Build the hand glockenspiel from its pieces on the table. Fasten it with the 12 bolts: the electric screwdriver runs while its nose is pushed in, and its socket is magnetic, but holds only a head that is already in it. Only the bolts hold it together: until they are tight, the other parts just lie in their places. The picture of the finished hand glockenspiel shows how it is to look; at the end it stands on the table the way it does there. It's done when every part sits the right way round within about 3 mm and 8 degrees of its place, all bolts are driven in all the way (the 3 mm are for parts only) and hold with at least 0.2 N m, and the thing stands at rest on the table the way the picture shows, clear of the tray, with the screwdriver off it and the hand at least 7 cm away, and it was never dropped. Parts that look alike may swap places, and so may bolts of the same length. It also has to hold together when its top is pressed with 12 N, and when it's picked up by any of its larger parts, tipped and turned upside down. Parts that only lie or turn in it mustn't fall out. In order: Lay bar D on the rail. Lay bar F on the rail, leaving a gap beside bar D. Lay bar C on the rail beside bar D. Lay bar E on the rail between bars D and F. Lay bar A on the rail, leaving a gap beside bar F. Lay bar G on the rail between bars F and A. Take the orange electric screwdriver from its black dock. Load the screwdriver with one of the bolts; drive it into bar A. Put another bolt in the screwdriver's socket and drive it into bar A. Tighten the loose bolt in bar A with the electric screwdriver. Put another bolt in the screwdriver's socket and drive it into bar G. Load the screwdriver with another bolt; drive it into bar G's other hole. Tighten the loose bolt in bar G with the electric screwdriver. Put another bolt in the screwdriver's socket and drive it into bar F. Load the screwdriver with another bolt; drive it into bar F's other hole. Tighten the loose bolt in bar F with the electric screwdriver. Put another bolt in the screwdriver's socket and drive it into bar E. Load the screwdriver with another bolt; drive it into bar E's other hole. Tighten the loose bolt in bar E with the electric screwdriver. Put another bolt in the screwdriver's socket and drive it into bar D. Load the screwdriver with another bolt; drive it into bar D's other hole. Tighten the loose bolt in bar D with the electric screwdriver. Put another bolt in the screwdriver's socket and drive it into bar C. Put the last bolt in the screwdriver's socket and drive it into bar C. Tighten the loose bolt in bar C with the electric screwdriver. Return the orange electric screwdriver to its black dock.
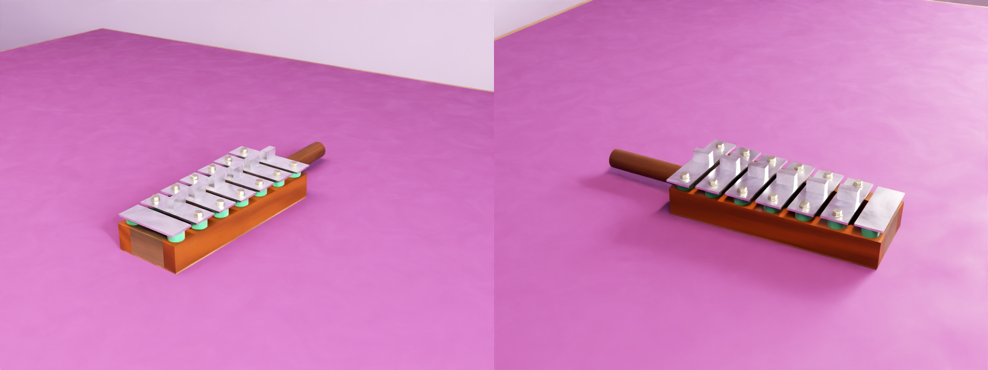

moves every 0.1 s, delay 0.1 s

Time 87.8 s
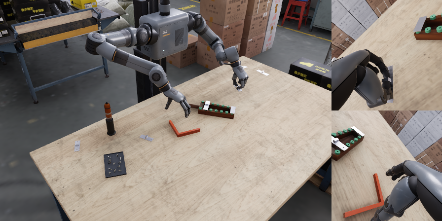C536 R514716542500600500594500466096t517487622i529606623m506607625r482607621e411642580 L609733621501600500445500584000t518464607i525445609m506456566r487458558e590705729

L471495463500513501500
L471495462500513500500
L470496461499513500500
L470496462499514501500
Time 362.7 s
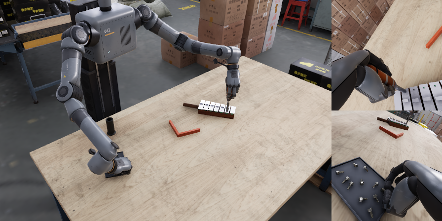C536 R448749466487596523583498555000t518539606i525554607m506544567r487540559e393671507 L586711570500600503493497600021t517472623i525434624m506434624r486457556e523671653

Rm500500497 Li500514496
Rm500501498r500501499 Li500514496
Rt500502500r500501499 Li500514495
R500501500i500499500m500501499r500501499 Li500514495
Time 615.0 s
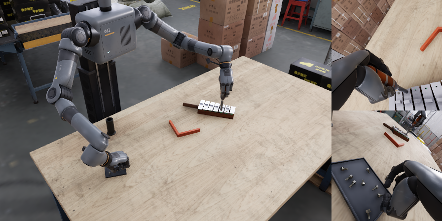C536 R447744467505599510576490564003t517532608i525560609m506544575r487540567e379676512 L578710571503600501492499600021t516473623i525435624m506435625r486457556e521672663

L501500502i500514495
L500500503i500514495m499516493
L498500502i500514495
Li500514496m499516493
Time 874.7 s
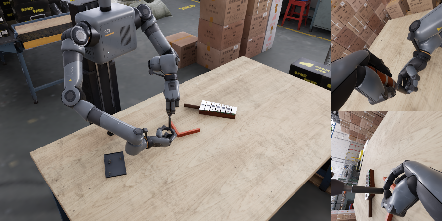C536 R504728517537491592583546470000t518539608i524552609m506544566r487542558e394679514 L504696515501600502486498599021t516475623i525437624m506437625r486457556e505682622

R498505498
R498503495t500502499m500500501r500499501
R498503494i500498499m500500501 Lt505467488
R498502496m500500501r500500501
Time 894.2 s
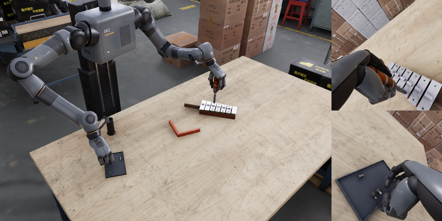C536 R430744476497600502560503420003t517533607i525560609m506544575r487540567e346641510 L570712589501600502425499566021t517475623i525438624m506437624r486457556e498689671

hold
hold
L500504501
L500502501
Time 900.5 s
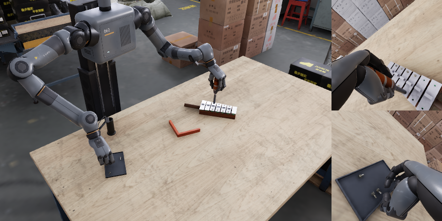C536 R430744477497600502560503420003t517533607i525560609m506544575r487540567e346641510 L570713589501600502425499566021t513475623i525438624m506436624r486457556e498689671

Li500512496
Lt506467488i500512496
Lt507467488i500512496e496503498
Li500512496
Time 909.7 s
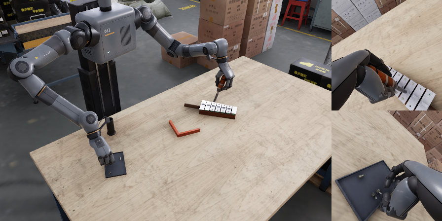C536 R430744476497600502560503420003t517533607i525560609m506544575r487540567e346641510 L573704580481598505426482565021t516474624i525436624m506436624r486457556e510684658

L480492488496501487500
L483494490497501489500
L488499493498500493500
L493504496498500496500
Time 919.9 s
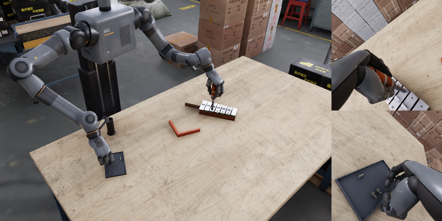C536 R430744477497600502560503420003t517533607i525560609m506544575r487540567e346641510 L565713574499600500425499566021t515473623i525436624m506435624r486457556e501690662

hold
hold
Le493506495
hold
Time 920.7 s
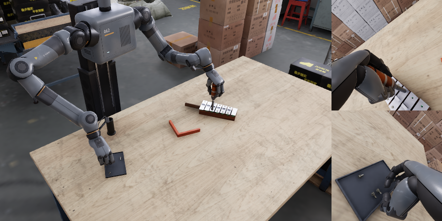C536 R430744477497600502560503420003t517533607i525560609m506544575r487540567e346641510 L565713574499600500425499566021t516473623i525436624m506435624r486457556e499691660

hold
Lt505467487
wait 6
Lt506467488
hold
hold
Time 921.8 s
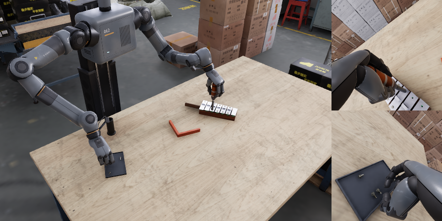C536 R430744477497600502560503420003t517533607i525560609m506544575r487540567e346641510 L565713574499600500425499566021t516473623i525436624m506435624r486457556e499691660

Lm500516494
Lt505467487
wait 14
Lt504467487
hold
hold
hold
hold
L501506502
L501503502
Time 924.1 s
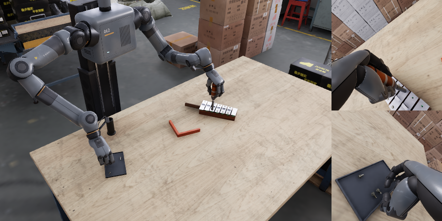C536 R430744477497600502560503420003t517533607i525560609m506544575r487540567e346641510 L565713574499600501425499566021t517473623i525436624m506435624r486457556e500691660

L501501502
L500500502
L500500502
Li499516494
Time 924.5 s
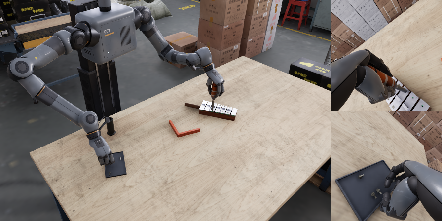C536 R430744476497600502560503420003t517533607i525560609m506544575r487540567e346641510 L565712574499600501425499566021t517473623i525435624m506435624r486457556e500691660

L501502501
hold
hold
hold
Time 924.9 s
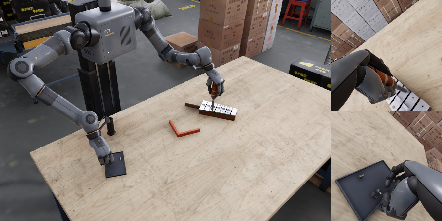C536 R430744476497600502560503420003t517533607i525560609m506544575r487540567e346641510 L566712574499600501425498566021t517473623i525435624m506435624r486457556e500691660

hold
hold
hold
hold
hold
hold
hold
hold
Lt504468488
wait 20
R501502501502500498500
R502505502506500496500
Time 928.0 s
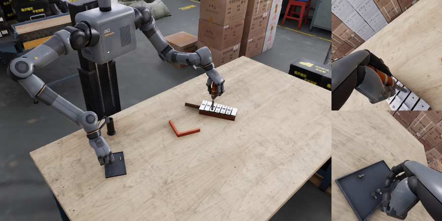C536 R430744477497600502560503420003t517533607i525560609m506544575r487540567e346641510 L566712574499600501425498566021t517473623i525435624m506435624r486457556e500691660

R502506502508499495500
R502505501509499494500
R501506500509499494500
R500507499509499495500
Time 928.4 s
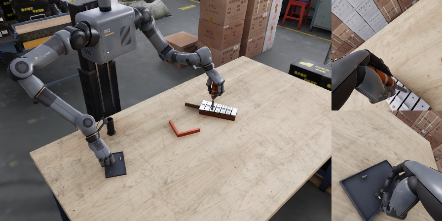C536 R431747478505599515561508421003t517533607i525560609m506544575r487540567e346641510 L566712574499600501425498566021t517473623i525435624m506435624r486457556e500691660

R500507499507499496500
R500506499
R500504500
R500502501
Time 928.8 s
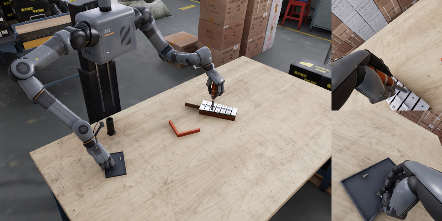C536 R431749477510597523562512423003t517533607i525559609m506544575r487540567e347642509 L566712574499600501425498566021t517473623i525435624m506435624r486457556e500691660

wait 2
Ri500501501
Rt500501500
Rt500502500i500499500
Rt501505499i500497499m500500498r500500498
Rm500500497r500500497
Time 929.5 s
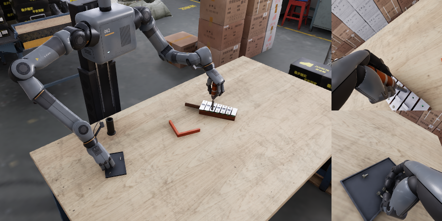C536 R431749477510597522562511423001t517534607i525559608m506544575r487540566e347642510 L566712574499600501425499566021t517473623i525435624m506435624r486457556e500691660

Rt500504499i500497499m500500497r500500497
R500500500m500500497r500500497 Lt503468488
Rt500502499i500498499m500500497r500500497
R500501500t500502500i500498500m500500497r500500497
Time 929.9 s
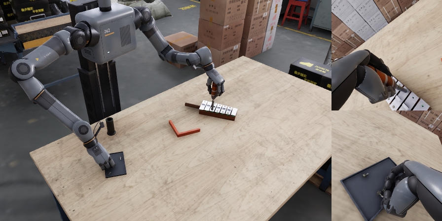C536 R431750478510597522562512423000t518538606i525556607m506544571r487540563e347642510 L566712574499600501425498566021t517473623i525436624m506435624r486457556e500691660

Rm500500497r500500497
R500501500t500502500m500500497r500500497 Lt504468488
Ri500498500m500500497r500501498
Rt500501500i500499500m500500497
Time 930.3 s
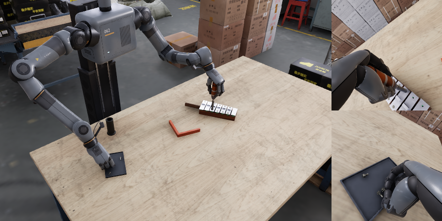C536 R431750477510597522562512423000t518539606i525554607m506544567r487540559e347643510 L566712574499600501425498566021t517473623i525436624m506435624r486457556e500691660

Rm500500499r500501500
Rt500502500i500498500r500501500
Rt500502499m500501500
Rt500503499m500501499r500501499
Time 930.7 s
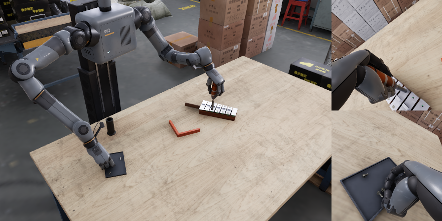C536 R431750477510597522562512423000t518539607i525554608m506544566r487542558e347643510 L566712574499600501425498566021t517473623i525436624m506435624r486457556e500691660

Ri500497499m500501498
Rr500501499
hold
R500501501r500500499
hold
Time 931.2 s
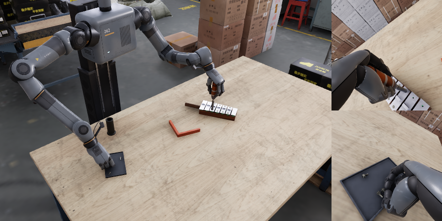C536 R431750477510597522562512423000t517539607i525554608m506545564r486543557e347643510 L566712574499600501425498566021t517473623i525436624m506435624r486457556e500691660

hold
hold
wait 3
Re483532525
hold
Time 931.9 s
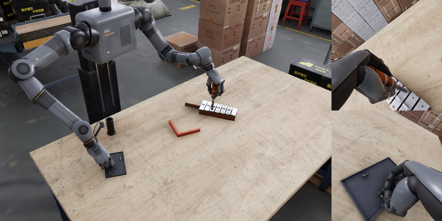C536 R432750477510597522563511423000t517539607i525554608m506545564r486543556e345647513 L566712574499600501425498566021t517473623i525436624m506435624r486457556e500691660

hold
hold
hold
Rt502504499
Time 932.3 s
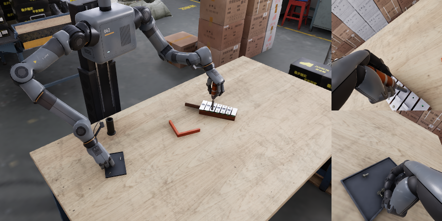C536 R431750478510597522562512423000t517539607i525553608m506545564r486543556e343650516 L566712574499600501425499566021t517473623i525436624m506435624r486457556e500691660

hold
hold
hold
Ri500497498
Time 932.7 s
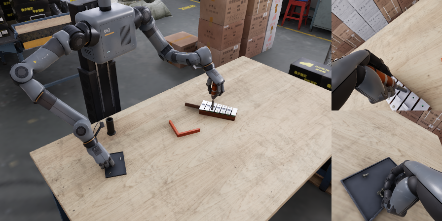C536 R431750478510597522562512423000t518540607i525554608m506545564r486543556e343650516 L566712574499600501425499566021t517473623i525436624m506435624r486457556e500691660

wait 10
Lt505468488
hold
hold
Lt504468488
hold
hold
Rt501503499
hold
hold
hold
L500501501
R500500499 L502501500501500501500
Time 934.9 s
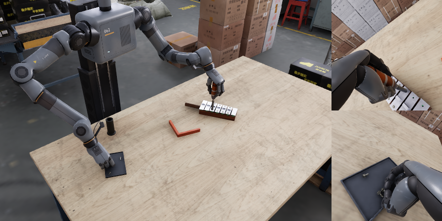C536 R431750478510597522562512423000t518539607i525554608m506545564r486543556e343650516 L566712574499600501425498566021t517473623i525435624m506435624r486457556e500691660

L507501498503500506500
L513502497505500511500
R501499500 L516503496505500514500
R501498500 L517503495505500515500
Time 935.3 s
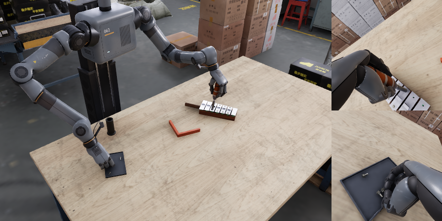C536 R431750477509597522562512423000t518539607i525554608m506545564r486543556e343650516 L569712573484599506426484565021t517473623i525436624m506435624r486457556e506687654

R501496500 L518504495505500515500
R502493501500501500500 L518505495505500515500
R504487502 L517505495505500514500
R509482503502503501500 L515505496504500513500
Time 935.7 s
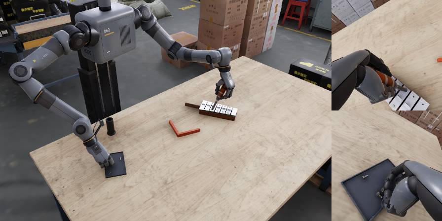C536 R431746478510597522562512422000t518540607i525554608m506545564r486543556e342648516 L576713571463592513432463564021t517474624i525436624m506436624r486457556e516679643

R519485508505508503500 L511503496503500510500
R531489512508513503500 L507501497502500506500
R540491516512515503500 L503498499501500503500
R544491518517514503500i500496498 L500494500500500500500
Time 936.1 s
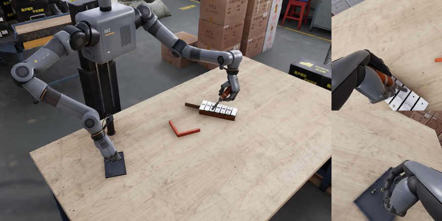C536 R444741483511594532547524415000t518540607i525554608m506545564r486543556e348652512 L579714570452586516437453562021t517474624i525436624m506435624r486457556e520673636

R545491518521511501500 L497491501499500496500
R545491518524508498500 L495488501498500494500
R544492518526504494500t501504499 L495486501
R543493518527501490500 L494484498500501498500
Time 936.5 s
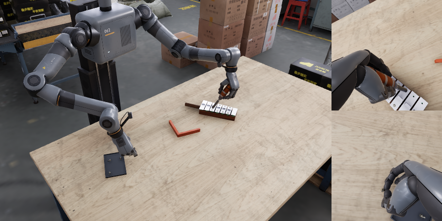C536 R464737492519577562537552423000t518540607i525553608m506545564r486543556e362660508 L577710570457589514434458563021t517474624i525436624m506435624r486457556e519675639

R541495517527500486500 L486485490499504497500
R539496515526499483500 L476487483499507496500
R536495514523498480500 L467487478498509495500
R534495514521498478500 L462487474498510495500
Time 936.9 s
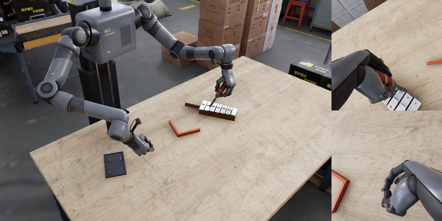C536 R482733500531541586554567449000t518540607i525554608m506545564r486543556e375670509 L568704564464592516438464570021t517474624i525436624m506435624r486457556e516678639

R532496514519499476500 L460487473497511495500t503467488
R531497514517500475500 L460487472497511494500
R527498514514500478500 L459487473497511494500
R523498516511501482500 L459487473496511495500m500516493
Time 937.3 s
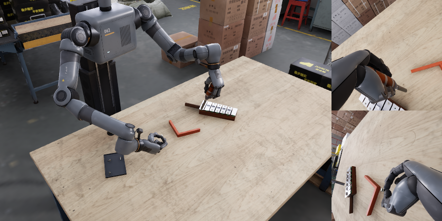C536 R496730507537504593577555466000t518540607i525554608m506545564r486543556e389682517 L551699552476595517448472581021t516474624i525436624m506435625r486457556e512681636

R519496518508501488500 L459487473496511495500
R515494520505500493500 L459486473496511495500
R510494517502500497500 L459485473495511495500
R506496514 L459485473495511495500
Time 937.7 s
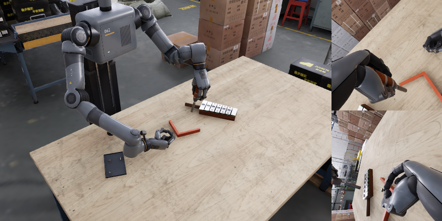C536 R503728515537492592583547471000t518540607i525554608m506545564r486543556e394686522 L533693539487598514460482590021t516474624i525436624m506435625r486457556e509683631

R503498507 L460486473495511495500t505467487
R500499502 L460486473495511495500
L460488473495511496500
L462489475495510496500
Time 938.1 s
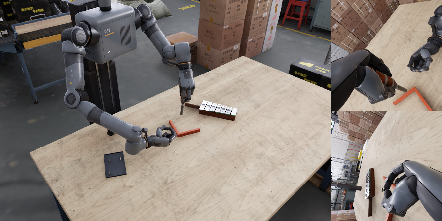C536 R504727517538492592583548470000t518540607i525554608m506545564r486543556e393687523 L516688527496600509475491596021t517474624i525436624m506435625r486457556e506682624

L467492479495509497500i499515495e499496489
L474497483496508498500e507493496
L485505491497504499500
L495509497
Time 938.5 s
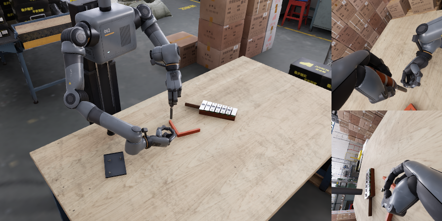C536 R504727517538492592583548470000t518540607i525554608m506545564r486543556e393687523 L505687519501600503485497599021t517473624i525436624m506435625r486457556e507680621

L499507500
L500502500500501500500
hold
hold
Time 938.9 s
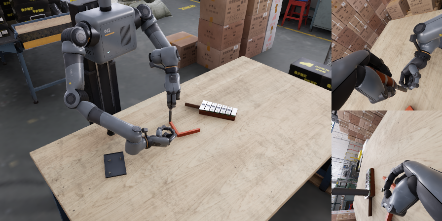C536 R504727517538492592583548470000t518540607i525554608m506545564r486543556e393687523 L505689519501600503486497599021t517473624i525436624m506435625r486457556e506681622

hold
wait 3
Le512493504
Le524483508
Le529477509
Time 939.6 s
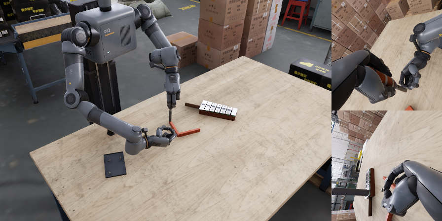C536 R504727517538492592583547470000t518540607i525554608m506545564r486543556e393687523 L505689519501600503486497599021t517473624i525436624m506435625r486457556e511677623

Le529474508
Le527472507
Le520475506
hold
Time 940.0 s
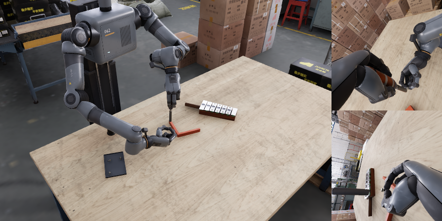C536 R504727517538492592583548470000t518540607i525554608m506545564r486543556e393687523 L505689519501600503486497599021t517473624i525436624m506435625r486457556e522666626

hold
hold
hold
hold
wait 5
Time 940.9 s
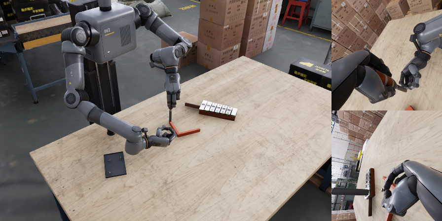C536 R504727517538492592583548470000t518540607i525554608m506545564r486543556e393687523 L505689519501600503486497599021t517473624i525436624m506435625r486457556e523665626

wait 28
L499501498
L498504495501500500500
L498507493501500499500
R500500500 L498509493501499499500
L497510495501500499500
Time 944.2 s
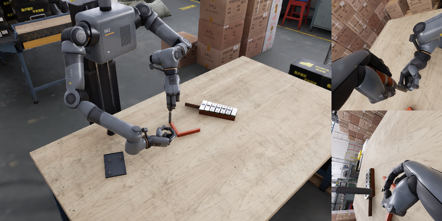C536 R504727517538492592583548470000t518540607i525554608m506545564r486543556e393687523 L504692517501600504486496599021t517473624i525436624m506435625r486457556e521666624

Ri500495497 L499508497501500499500i499514495
L500506499
L499504500
L500502500
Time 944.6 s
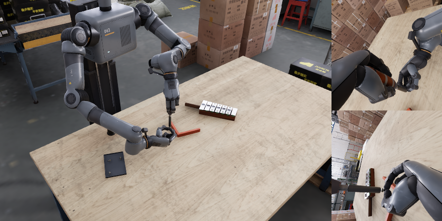C536 R504727517538492592583548470000t518540608i525553608m506545564r486543556e393687523 L504695515502600505485495599021t517473624i525436624m506435625r486457556e520666623

L501501499
L501500500
L500500502
L500499503
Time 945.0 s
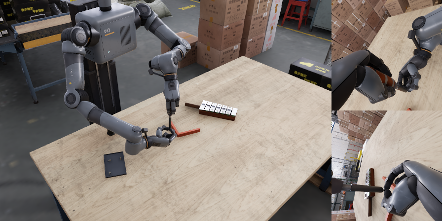C536 R504727517538492592583548470000t518540608i525553608m506545564r486543556e393687523 L504696515502600505486495599021t517473624i525436624m506435625r486457556e520666623

L498499503m500517492
L497500501
L497500499
R500499500 L499500498
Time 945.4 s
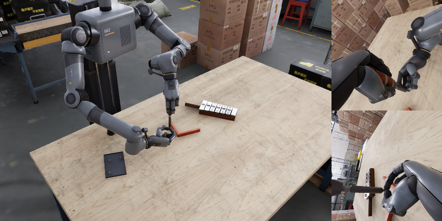C536 R504727517538492592583548470000t518540608i525553608m506545564r486543556e393687523 L503696516502600505485495599021t517473624i525436624m506435624r486457556e520667623

Ri500496497 L501499498
L502499499
L502499500
L501500501
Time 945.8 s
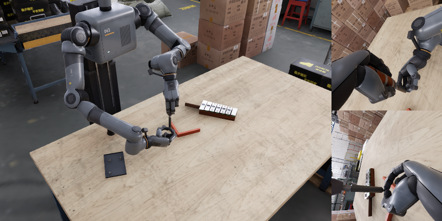C536 R504727517538492592583548470000t518540608i525553608m506545564r486543556e393687523 L504696515502600505485495599021t517473624i525436624m506436624r486457556e520666623

L500499502
L499499502500505500500
Ri500497499 L499500501500512500500
Rt500504498 L499500500500521500500
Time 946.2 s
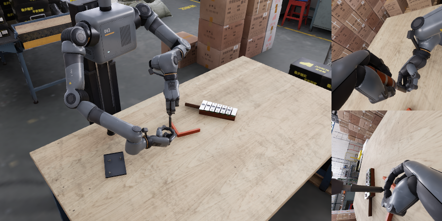C536 R504727517538492592583548470000t518541607i524552607m506545564r486543556e393687523 L504696516503600505491495599021t517473624i525436624m506435624r486457556e521666624

L500499500500528500500
L500499501500531501500
L500498501500531501500
L499498500499530500500
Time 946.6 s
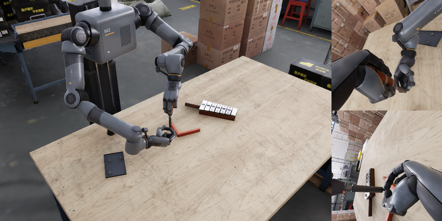C536 R504727517538492592583548470000t517541607i524552607m506545564r486543556e393687523 L504696516504600504533494594021t517473624i525436624m506435624r486457556e524661623

L500499500500492500500
hold
hold
hold
